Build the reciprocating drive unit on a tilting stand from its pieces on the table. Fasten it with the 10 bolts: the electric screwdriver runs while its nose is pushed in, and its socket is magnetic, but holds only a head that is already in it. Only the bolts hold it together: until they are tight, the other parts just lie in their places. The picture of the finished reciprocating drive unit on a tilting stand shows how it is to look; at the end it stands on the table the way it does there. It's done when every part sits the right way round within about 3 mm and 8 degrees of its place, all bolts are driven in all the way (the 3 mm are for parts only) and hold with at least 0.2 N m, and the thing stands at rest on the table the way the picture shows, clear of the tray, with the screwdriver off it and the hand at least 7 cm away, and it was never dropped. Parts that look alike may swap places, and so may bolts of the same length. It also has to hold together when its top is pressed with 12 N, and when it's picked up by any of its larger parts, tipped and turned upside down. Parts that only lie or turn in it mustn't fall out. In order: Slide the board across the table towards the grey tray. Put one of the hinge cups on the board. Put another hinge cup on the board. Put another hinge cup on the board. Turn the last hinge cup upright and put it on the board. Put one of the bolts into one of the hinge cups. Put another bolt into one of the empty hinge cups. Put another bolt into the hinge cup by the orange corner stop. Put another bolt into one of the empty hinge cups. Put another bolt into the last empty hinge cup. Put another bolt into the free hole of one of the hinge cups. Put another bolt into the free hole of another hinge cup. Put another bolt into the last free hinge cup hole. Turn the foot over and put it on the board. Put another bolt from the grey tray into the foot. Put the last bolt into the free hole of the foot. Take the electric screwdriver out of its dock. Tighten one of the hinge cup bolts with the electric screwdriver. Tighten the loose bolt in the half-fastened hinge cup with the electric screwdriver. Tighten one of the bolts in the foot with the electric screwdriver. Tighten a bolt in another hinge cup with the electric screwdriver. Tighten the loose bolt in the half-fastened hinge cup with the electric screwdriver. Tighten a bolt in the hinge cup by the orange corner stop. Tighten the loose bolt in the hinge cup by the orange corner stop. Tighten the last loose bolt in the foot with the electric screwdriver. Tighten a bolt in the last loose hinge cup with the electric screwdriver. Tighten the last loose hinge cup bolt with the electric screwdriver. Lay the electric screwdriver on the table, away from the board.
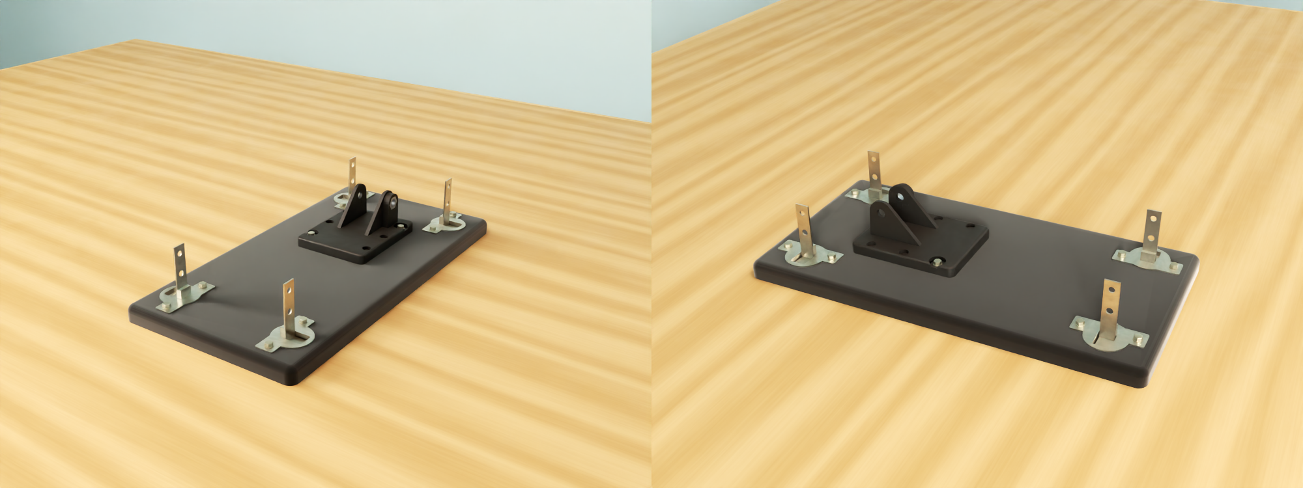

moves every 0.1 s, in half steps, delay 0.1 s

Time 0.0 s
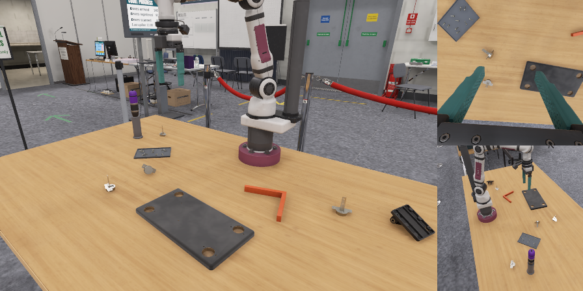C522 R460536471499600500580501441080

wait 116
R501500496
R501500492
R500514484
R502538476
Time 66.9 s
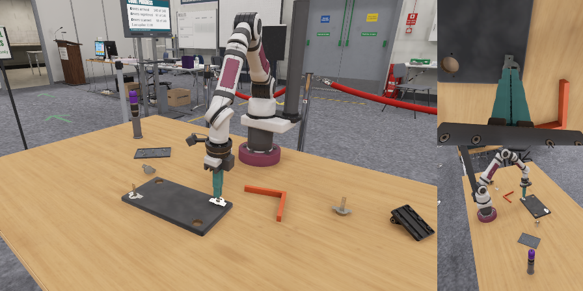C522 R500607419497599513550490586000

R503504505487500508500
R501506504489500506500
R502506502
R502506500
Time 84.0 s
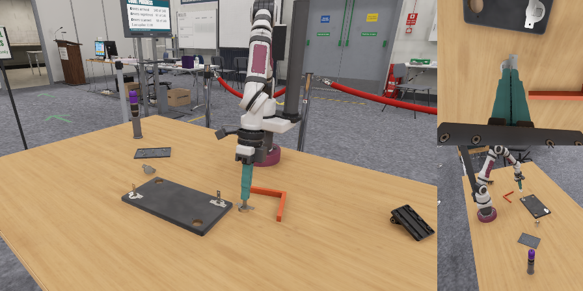C522 R515599403493599485547516587000

R395500485495506505500
R401502485495504505500
R417508488
R439516491
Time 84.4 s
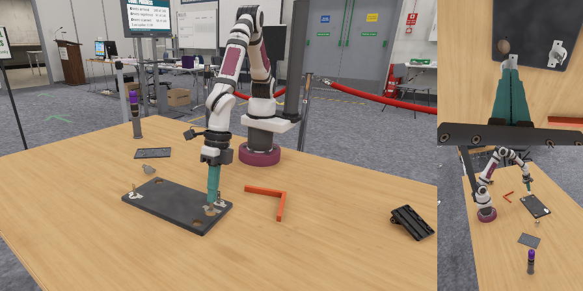C522 R494599400490598482549521585000

R464524495
R482524497
R494514499
R498504500
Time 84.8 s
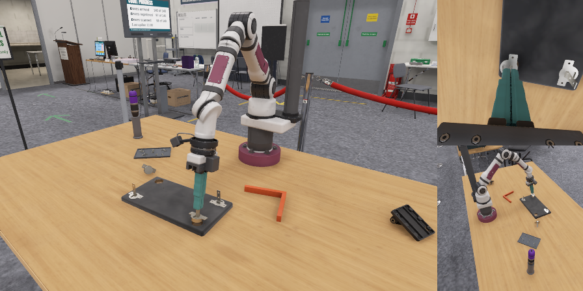C522 R487604399490598482549521585000

hold
hold
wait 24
R502504502
R504506503
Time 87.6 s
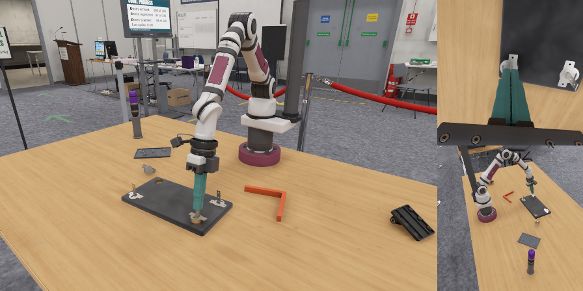C522 R487604399489598481549522584000

hold
R500504500
R500506500
R500506500
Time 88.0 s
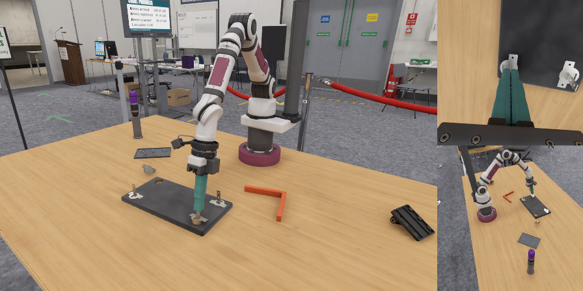C522 R488605399489598481549521584000

R502502502
R502502502
R502502500504502499500
R500502500509502495500
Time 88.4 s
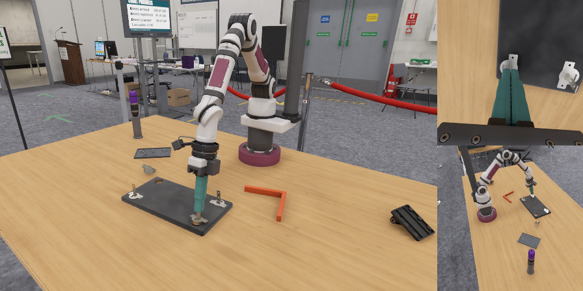C522 R488606399489598482549521584000

R498502500511500492500
R498504498514500490500
R496504497513500492500
R497506495513500494500
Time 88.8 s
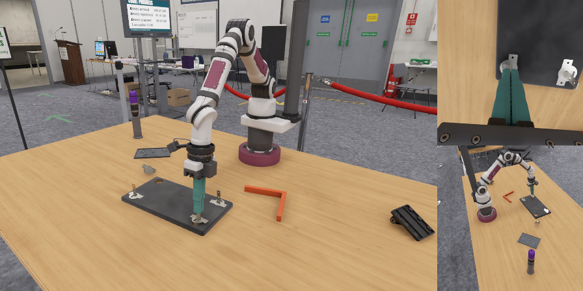C522 R488606399495599491551510586000

R497506495513500494500
R497506495511500494500
R498506498
R498506500498500500500
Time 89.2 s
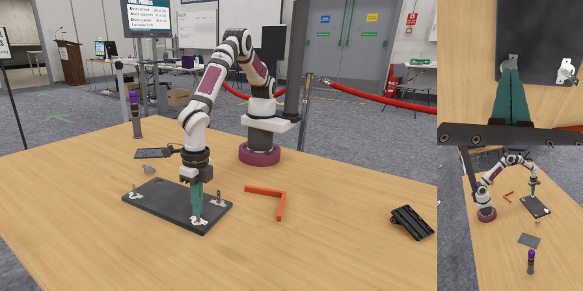C522 R487608398500600500551500586000

hold
hold
hold
hold
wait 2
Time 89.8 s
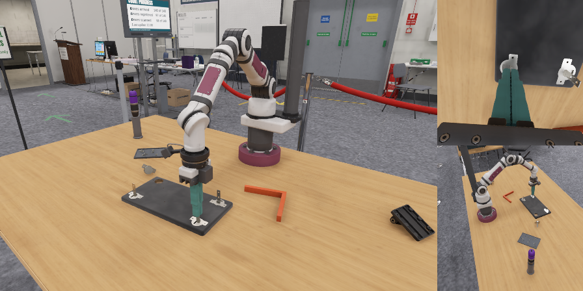C522 R487608398500600499551501586000

hold
hold
hold
hold
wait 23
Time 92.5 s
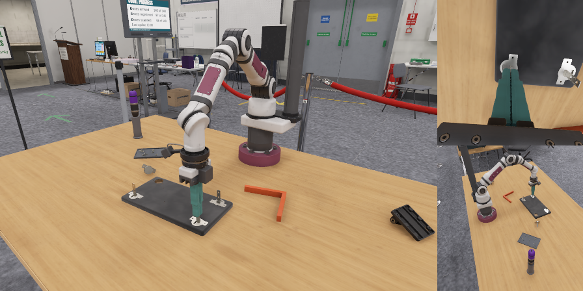C522 R487608398500600499551501586000

hold
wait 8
R500502500500500502514
hold
hold
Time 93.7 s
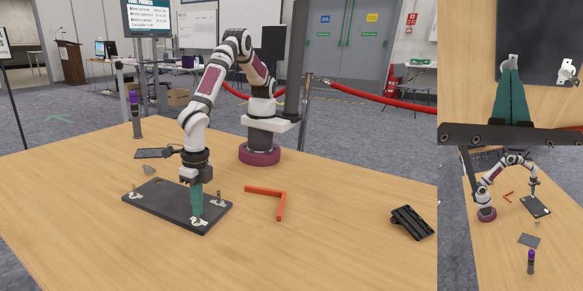C522 R487608398500600499551501586000

hold
R500498500
R500480500
R500462502
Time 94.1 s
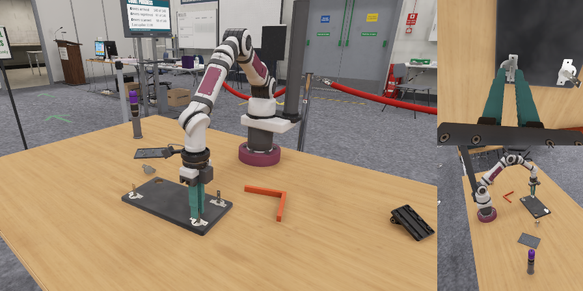C522 R487608398499600499551501586014

R497458506
R494462513500500500503
R481472532498502500500
R466484552496506499500
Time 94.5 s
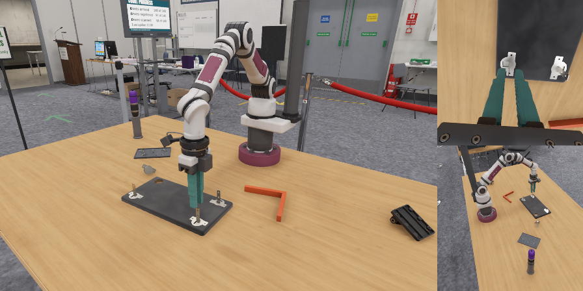C522 R486600399499600498551502586014

R453492570492512499500
R445498583490516501500
R443502589488520500500
R443504589486522500500
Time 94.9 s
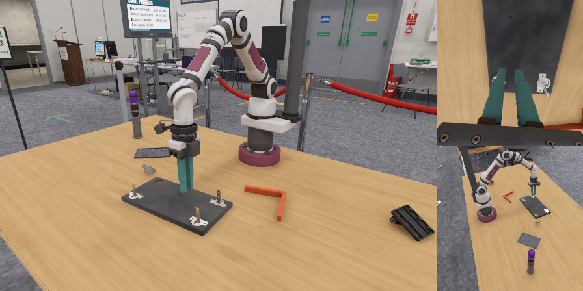C522 R477597414499600492558507581014

R441502588486522502500
R439498586486522502500
R439496586486522500500
R441498586486522500500
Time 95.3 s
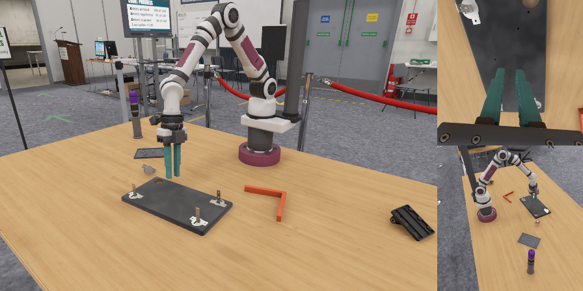C522 R464597432497598480570516570017

R441500586486522502500
R441502588488522502500
R440506590488522500500
R438512590486524500500
